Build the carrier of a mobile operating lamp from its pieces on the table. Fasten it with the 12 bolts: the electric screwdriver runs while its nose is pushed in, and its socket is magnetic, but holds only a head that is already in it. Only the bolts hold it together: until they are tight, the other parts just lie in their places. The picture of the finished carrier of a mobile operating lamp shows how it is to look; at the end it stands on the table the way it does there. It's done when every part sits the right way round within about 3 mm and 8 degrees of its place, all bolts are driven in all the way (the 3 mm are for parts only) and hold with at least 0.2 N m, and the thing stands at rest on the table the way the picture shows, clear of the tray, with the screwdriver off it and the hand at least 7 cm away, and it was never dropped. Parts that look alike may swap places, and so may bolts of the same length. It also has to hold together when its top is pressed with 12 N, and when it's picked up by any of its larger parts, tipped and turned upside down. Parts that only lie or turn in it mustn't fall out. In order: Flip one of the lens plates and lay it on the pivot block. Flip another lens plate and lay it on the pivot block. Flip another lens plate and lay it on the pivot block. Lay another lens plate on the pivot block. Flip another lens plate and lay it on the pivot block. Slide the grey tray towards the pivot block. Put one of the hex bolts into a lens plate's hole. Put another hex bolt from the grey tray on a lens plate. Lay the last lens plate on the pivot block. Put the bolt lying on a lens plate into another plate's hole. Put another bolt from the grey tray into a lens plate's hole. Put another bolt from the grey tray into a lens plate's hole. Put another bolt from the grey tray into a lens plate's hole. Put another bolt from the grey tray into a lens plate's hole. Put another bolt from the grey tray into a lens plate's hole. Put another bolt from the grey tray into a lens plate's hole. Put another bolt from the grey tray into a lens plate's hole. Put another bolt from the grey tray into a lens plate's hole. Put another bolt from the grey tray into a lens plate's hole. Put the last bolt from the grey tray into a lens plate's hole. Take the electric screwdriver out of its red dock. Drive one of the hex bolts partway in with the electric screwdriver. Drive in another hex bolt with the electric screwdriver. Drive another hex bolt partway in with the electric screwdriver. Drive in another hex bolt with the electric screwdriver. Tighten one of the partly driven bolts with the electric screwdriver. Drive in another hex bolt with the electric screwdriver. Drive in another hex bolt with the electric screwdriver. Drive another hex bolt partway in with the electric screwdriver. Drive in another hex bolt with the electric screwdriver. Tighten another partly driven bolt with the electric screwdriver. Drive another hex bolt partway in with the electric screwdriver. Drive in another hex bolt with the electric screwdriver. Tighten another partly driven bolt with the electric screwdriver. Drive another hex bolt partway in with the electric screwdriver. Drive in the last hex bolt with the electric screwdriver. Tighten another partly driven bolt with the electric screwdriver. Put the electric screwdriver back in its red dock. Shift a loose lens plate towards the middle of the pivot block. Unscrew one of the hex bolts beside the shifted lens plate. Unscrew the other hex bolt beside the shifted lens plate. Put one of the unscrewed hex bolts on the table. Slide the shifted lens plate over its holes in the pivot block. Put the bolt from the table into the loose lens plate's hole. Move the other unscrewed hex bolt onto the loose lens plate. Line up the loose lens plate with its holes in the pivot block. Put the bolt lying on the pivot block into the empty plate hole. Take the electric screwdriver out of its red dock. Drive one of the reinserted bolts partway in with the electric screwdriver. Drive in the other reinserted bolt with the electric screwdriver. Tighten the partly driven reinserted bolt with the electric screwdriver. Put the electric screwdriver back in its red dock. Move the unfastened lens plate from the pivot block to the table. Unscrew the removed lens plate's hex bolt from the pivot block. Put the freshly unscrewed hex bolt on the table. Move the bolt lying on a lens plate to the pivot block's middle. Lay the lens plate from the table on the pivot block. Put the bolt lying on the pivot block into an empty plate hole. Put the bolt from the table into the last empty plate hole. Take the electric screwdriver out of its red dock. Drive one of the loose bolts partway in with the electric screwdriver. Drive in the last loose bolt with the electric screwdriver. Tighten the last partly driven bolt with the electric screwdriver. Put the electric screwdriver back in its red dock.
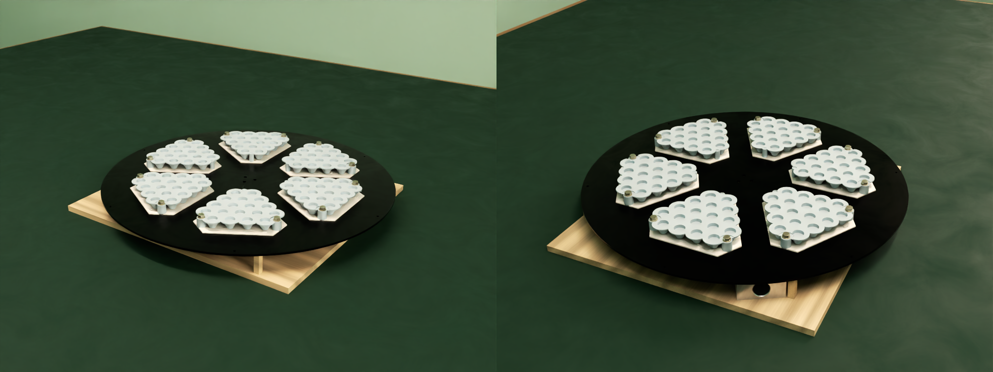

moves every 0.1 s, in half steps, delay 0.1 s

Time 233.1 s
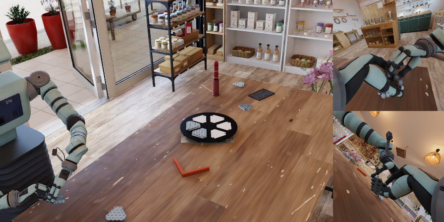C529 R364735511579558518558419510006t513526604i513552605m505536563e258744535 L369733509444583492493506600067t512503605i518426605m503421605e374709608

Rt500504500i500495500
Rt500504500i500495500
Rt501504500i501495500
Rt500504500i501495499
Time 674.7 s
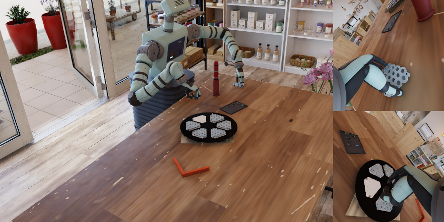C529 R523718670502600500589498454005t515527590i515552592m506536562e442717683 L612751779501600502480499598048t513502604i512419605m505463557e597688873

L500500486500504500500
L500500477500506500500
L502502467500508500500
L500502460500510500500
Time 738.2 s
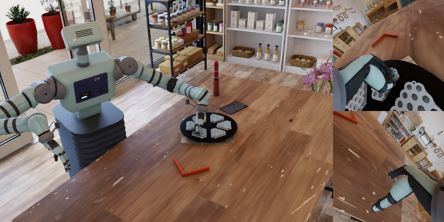C529 R374717540502600499571498430081t513489603i518587605m503589605e284683572 L523746626475597504498495600000t515467588i516454589m505464559e495713710

Li500502500
Lt500500501i500500501m500500497
Lt500499500i500501500
Lt500498500i500502500m500499498
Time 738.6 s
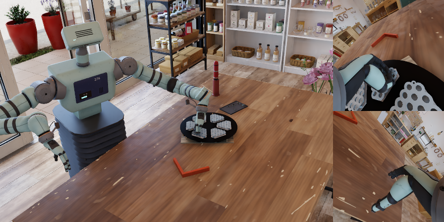C529 R374717540502600499571498430081t513489603i518587605m503589605e284683572 L523746626475597504498495600000t515467589i516455589m505464556e495713710

Lt500499500m500499500
hold
Lt500498500
hold
hold
Lt500498499i500502500
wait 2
L497496503m500500499
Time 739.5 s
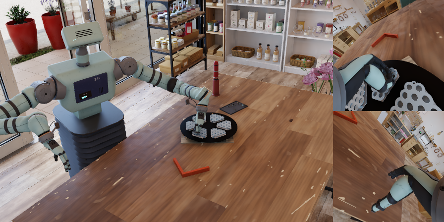C529 R374717540502600499571498430081t513489603i518587605m503589605e284683572 L523746626475597504498495600000t515466589i516455590m505463555e495712710

L497492503
L499486501500500497500t500498500
L499484501501498493500
L499486501503498489500m500500501
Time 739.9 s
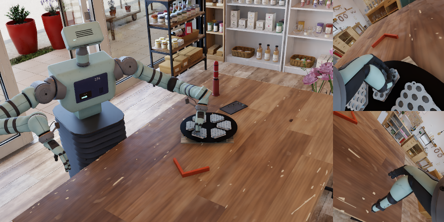C529 R374717540502600499571498430081t513489603i518587605m503589605e284683572 L523744626478597505497495600000t515466590i516455591m505463554e496711711

L500488500502498484500
L501488501502496482500
L501490501503496483500m500500501
L500490500503498483500
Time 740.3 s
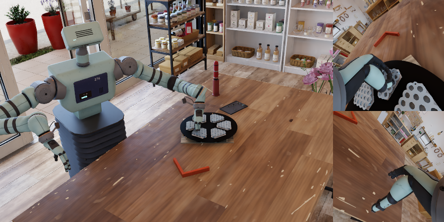C529 R374717540502600499571498430081t513489603i518587605m503589605e284683572 L524742626490599506494493600000t515466590i516455591m505463555e496710713

L499492501502498482500
L499494501502496482500m500500501
L499492501503496483500
L501490501503498483500
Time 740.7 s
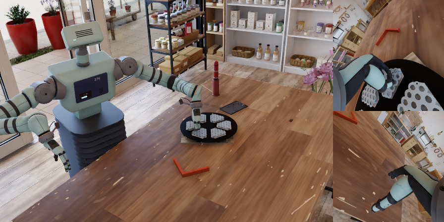C529 R374717540502600499571498430081t513489603i518587605m503589605e284683572 L524741626504600508491492599000t515466590i516455591m505463556e496710715

L503492500502498482500
L501492499502496482500t500499500
L500492500503496483500
L501492501504498482500
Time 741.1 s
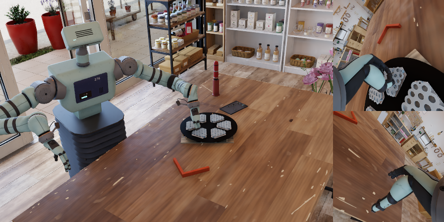C529 R374717540502600499571498430081t513489603i518587605m503589605e284683572 L525739626517598511487492599000t515466590i516455591m505463557e496710715

L500492500504498482500
L500492500504496484500
L500492500506496483500e499508490
L499492501504496482500
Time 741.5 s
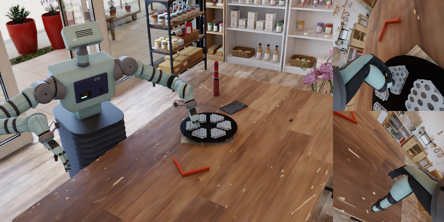C529 R374717540502600499571498430081t513489603i518587605m503589605e284683572 L526738626530594515483490598000t515466590i516455591m505463557e496710715

L500492503504498482500
L501492501506498483500
L501492501506496483500
L501492501504496482500
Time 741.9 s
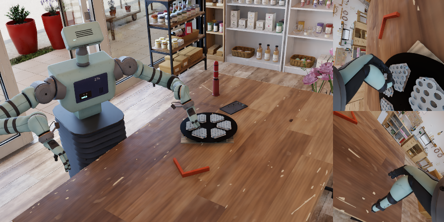C529 R374717540502600499571498430081t513489603i518587605m503589605e284683572 L526737626542589520480488597000t515466590i516455591m505463557e496711713

L501494501504498482500
L500494503506498483500
L499492501506496483500
L499492501506496483500
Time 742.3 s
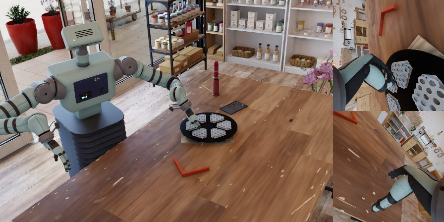C529 R374717540502600499571498430081t513489603i518587605m503589605e284683572 L527735626553581524475487596000t515466590i516455591m505463557e496711712

L501492501506496483500
L501494501506498483500
L503494500506498483500
L503494500507496485500
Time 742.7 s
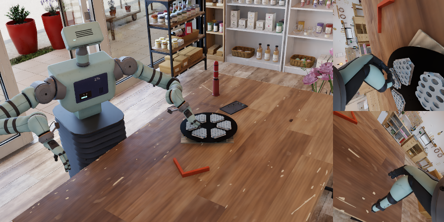C529 R374717540502600499571498430081t513489603i518587605m503589605e284683572 L527734626562573529472486595000t515466590i516455591m505463557e496713710

L501494499507496485500
L500494500506498483500
L501492501506498483500
L503494503509496483500
